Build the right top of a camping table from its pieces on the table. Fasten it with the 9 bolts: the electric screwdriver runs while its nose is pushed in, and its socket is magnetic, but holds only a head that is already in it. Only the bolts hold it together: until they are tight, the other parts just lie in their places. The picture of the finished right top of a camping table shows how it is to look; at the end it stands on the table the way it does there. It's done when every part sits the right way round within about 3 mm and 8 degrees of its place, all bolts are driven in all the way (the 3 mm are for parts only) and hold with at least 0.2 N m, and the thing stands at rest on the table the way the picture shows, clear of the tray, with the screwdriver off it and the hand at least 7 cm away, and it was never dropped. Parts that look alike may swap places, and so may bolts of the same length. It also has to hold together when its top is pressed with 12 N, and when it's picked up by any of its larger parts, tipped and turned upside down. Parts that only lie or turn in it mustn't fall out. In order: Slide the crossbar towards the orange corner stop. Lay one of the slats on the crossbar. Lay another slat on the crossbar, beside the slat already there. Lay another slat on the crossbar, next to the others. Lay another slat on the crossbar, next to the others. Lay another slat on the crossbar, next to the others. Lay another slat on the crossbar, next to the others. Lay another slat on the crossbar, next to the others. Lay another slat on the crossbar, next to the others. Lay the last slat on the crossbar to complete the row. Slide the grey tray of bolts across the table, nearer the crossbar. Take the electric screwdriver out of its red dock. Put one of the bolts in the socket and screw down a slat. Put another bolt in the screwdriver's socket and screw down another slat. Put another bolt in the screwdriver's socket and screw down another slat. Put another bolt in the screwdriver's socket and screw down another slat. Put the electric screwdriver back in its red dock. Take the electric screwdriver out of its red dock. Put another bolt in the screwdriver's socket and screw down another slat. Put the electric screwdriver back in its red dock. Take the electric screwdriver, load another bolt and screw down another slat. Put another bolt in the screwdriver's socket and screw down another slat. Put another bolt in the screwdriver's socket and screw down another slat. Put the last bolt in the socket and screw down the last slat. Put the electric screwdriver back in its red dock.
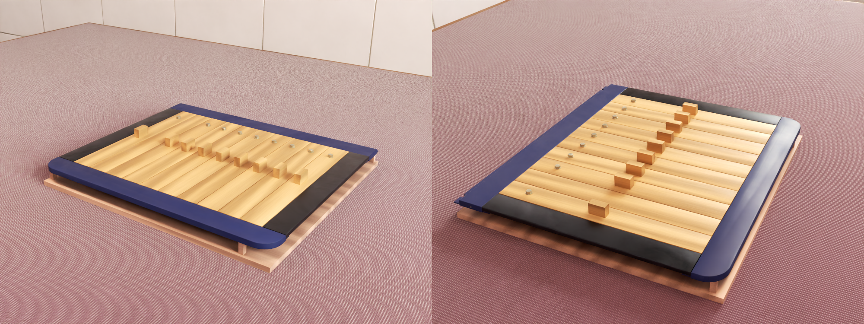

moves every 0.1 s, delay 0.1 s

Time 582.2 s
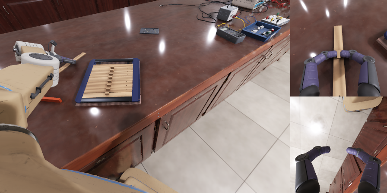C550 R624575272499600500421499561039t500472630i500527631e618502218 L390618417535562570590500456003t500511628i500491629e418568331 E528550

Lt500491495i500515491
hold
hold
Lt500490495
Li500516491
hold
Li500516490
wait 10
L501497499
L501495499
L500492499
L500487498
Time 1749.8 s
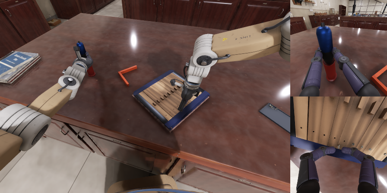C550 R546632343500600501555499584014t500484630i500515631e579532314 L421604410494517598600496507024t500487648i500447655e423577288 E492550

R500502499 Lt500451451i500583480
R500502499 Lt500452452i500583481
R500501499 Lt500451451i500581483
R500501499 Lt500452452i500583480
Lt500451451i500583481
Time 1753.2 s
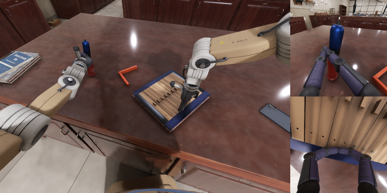C550 R546635343500600501555499584000t500493628i500506628e579533314 L421604410493517598600496508000t500471639i500461658e423577288 E492550

Lt500488491i500528498
Rt500502500i500498499 L503497497t500491494
Rt500501501i500499500
Lt500487491i500525498
Ri500499501
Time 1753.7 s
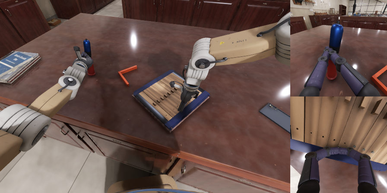C550 R546635344500600501555499584000t500495628i500505628e579533314 L421604410493517598600496508000t500476643i500467658e423577288 E492550

Rt500501500 Li500517499
Rt500502500i500497499 Lt500482487i500517499
Ri500496498 Li500521498
Rt500503499 Li500517499
Ri500496498 Lt500486490i500515499
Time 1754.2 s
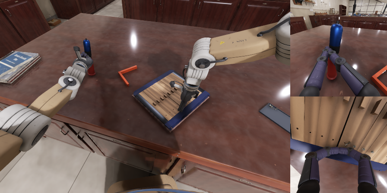C550 R546634344500600501555499584000t500495628i500505628e579533314 L421604410493517598600496508000t500474642i500467658e423577288 E492550

Rt500503499i500494498e501508501 Li500517499
Rt500504498i500493496
Ri500492496 Lt500489492i500519499
Rt500505497i500491495
Rt500506497
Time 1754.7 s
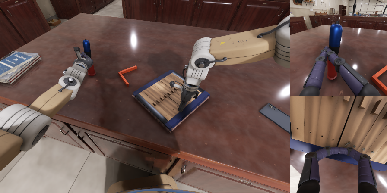C550 R546635344500600501555499584000t500495628i500505629e580535314 L421604410493517598600496508000t500473640i500465658e424577288 E492550

R501500499i500490494
Rt500507496i500489493
Ri500488493
R501499499t500508495
Ri500487492
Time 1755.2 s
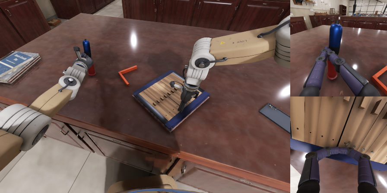C550 R546635344500600501555499584000t500495628i500505629e580535314 L421604410493517598600496508000t500473640i500465658e424577288 E492550

Rt500509495i500486491 Li500520499
Rt500509494i500485490
Lt500489491
Rt500509494i500485490 Li500521499
R500498499t500510494i500484490
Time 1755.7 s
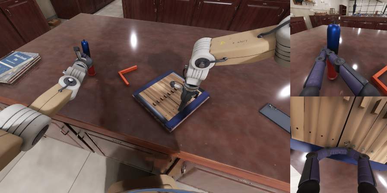C550 R546635343500600501555499584000t500496628i500504628e580535314 L421604410493517598600496508000t500470639i500462658e424577288 E492550

Ri500484489 Lt500491493
Rt500511493i500483488 Lt500490492i500524499
R500498499t500511492i500482487 Lt500491493i500528498
Rt500512492i500481486 Li500530498
Rt500512491 L500497497500500500500i500525499
Ri500480485 Li500522499
Rt500513490i500479484 Li500521499
hold
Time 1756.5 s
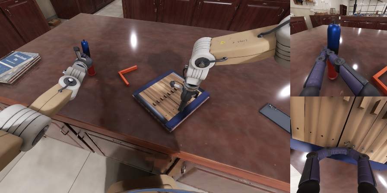C550 R546634344500600501555499584000t500497628i500504629e580535314 L421604410492517598600496509000t500471639i500462658e423577288 E492550

Rt500514490i500478483
Li500520499
R500496499 Li500522499
R500493499 Li500521499
R500491499 Li500523499
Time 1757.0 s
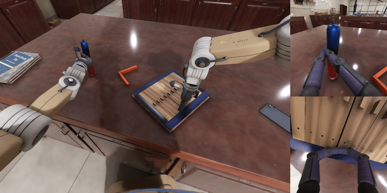C550 R546634344500600501555499584000t500497628i500504629e580535314 L421604410492517598600496509000t500470638i500462658e423577288 E492550

R500491499 Li500522499
R500493499
R501495499
R501497499
hold
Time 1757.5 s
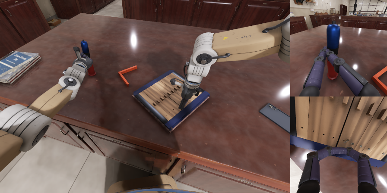C550 R546631344500600501555499584000t500497628i500504629e581532313 L421604410492517598600496509000t500470638i500462658e423577288 E492550

R500498499
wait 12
Rt500513490i500479484
Rt500505495i500489491
Rt500493500i500503499
Rt500488503i500511502
Rt500490503
Rt500494501
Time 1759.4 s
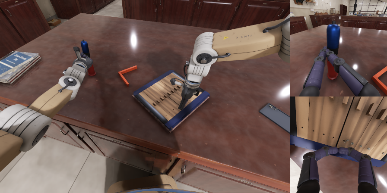C550 R546631344500600501555499584005t500488630i500509629e581532313 L421604410492517598600496509000t500470638i500462658e423577288 E492550

hold
hold
hold
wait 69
L502496497
L502496494
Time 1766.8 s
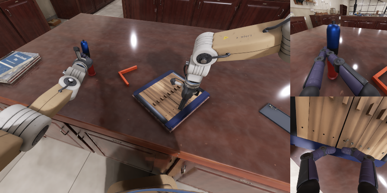C550 R546631344500600501555499584013t500485630i500514630e581532313 L421604410492517598600496509000t500470638i500462658e423577288 E492550

L502496490i500524499
L503495485i500528498
L504493482i500531498
L505493481i500535497
L505494482i500538496
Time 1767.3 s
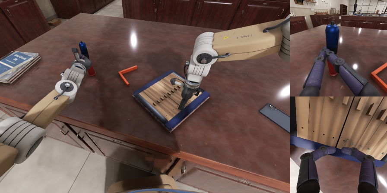C550 R546631343500600501555499584013t500485630i500514630e581532313 L421604405492518598600496509000t500470639i500461658e417585282 E492550

L503496487i500525498
L500498491i500518499
Li500517499
hold
hold
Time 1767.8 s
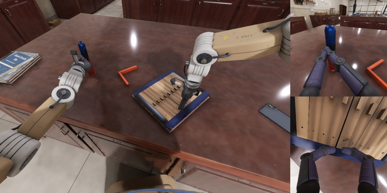C550 R546631344500600501555499584013t500485630i500514630e581532313 L422603400493517598600496508000t500472640i500465658e413590277 E492550

Li500519499
hold
Lt500495496i500516499
Lt500519510i500501500
Lt500552517i500481497
Lt500582511i500466492
Lt500582495i500464489
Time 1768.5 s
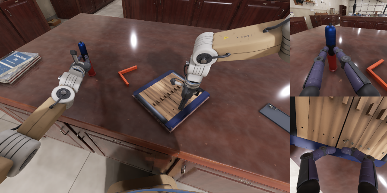C550 R546631344500600501555499584013t500485630i500514630e581532313 L422602400493517598600496508034t500507655i500457657e413590277 E492550

Lt500552489i500476491
Li500487494
hold
hold
Li500499500
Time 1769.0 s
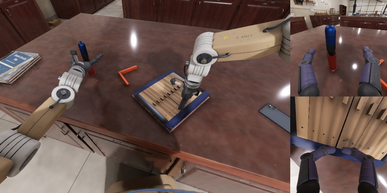C550 R546631344500600501555499584013t500485630i500514630e581532313 L422602400493517598600496508126t500574646i500427646e413590277 E492550

hold
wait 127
R500498499500501500500
R500497499500502500500
R500496500500508500500
R500496502500515500500
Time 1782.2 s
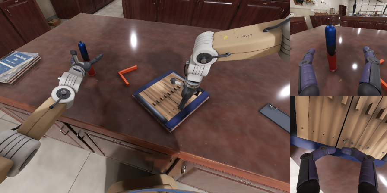C550 R546630344500600501557499582013t500485630i500514630e581532313 L422602400493517598600496508126t500575646i500426647e413590277 E492550

R500498505500522500500
R499499506500526500500
R499499507501528500500
R499499507501530500500
R499499506500528500500
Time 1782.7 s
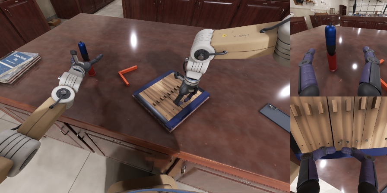C550 R546630347500600502586499550013t500485630i500514630e580535314 L422602400493517598600496508126t500575646i500426647e413590277 E492550

R499500506500525500500
R499500504501518500500
R500500501501511500500
R500499500500505500500
R500498499500502500500
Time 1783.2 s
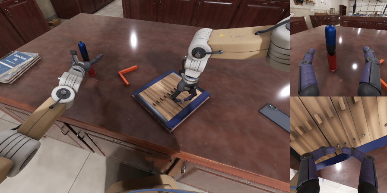C550 R545630350501600501598499518013t500485630i500514630e578537314 L422602400493517598600496508126t500575646i500426647e413590277 E492550

hold
hold
R501499499
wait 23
Rt500501500
R499500500500499500500
R499502501
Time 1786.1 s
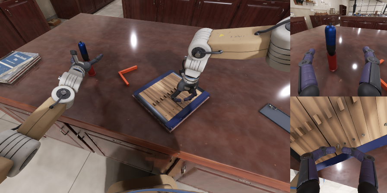C550 R545630350501600501598499517013t500485630i500514630e578537314 L422602400493517598600496508126t500575646i500426647e413590277 E492550

R499504501500498500500
R500505501
R500504500
hold
hold
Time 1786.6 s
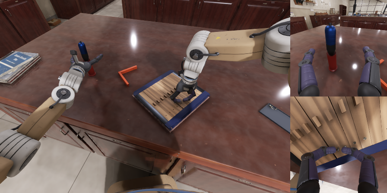C550 R545633351501600501598499520012t500486630i500514630e577539314 L422602400493517598600496508126t500575646i500426647e413590277 E492550

R500499499t500502500i500498500
Rt500504500i500495500
hold
Rt500504500i500495500
R500498498i500495500
Rt500503500i500495500
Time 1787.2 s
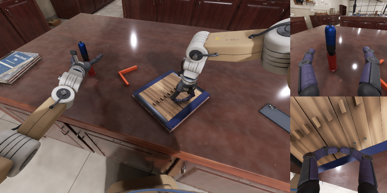C550 R545633351501600501598499520002t500491630i500509631e577539314 L422602400493517598600496508126t500575646i500426647e413590277 E492550

Rt500499500i500499499
Rt500501499i500497497
Rt500502499i500496498
hold
hold
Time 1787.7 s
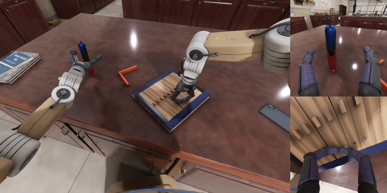C550 R545633351501600501598499520000t500491630i500506630e577539314 L422602400493517598600496508126t500575646i500426647e413590277 E492550

hold
hold
Ri500499500
hold
R500500501
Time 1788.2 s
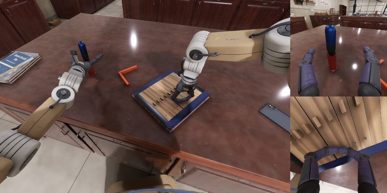C550 R545633351501600501598499520000t500492629i500504629e577539315 L422602400493517598600496508126t500575646i500426647e413590277 E492550

R501499503t500501500
R501499506
R501499508501500500500
R500499509
R500499509i500499500
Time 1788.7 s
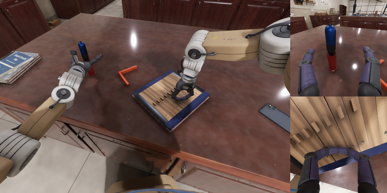C550 R545633354501600501598499520000t500493629i500504629e574540315 L422603400493517598600496508126t500575646i500426647e413590277 E492550

R500498498t500501499
R500498494
hold
Rt500501500
hold
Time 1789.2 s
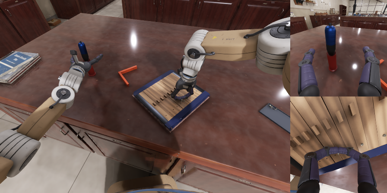C550 R545633355501600502598499520000t500493629i500504630e574540315 L422602400493517598600496508126t500575646i500426647e413590277 E492550

hold
Ri500498499
R500498498i500499499
R500496498t500497500i500504500
R501494501499500500500t500493501i500509501
R501494504t500492500i500510501
R501494506
R501495506
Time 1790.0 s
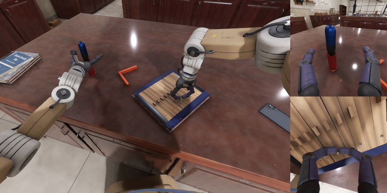C550 R545632357501600501598499520010t500486630i500512630e572539315 L422602400493517598600496508126t500575646i500426647e413590277 E492550

R502496504
R501498501
hold
hold
hold
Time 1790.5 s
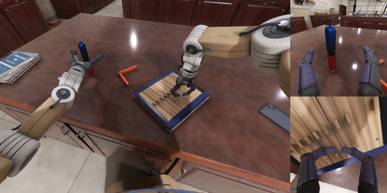C550 R546631359501600501598499520014t500484630i500515630e570539315 L422602400493517598600496508126t500575646i500426647e413590277 E492550

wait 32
R500498496500501500500
R500498493500503500500
R500498488500506500500
R501498484501509500500
R500498482501511500500
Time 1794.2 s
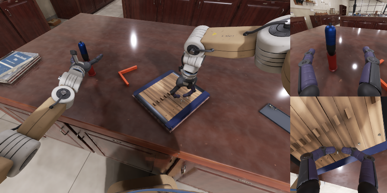C550 R546631356501600501599499514014t500484630i500515630e573539315 L422602400493517598600496508126t500575646i500426647e413590277 E492550

R500498482500511500500
R500498485500508500500
R500498490500506500500
R500498494
hold
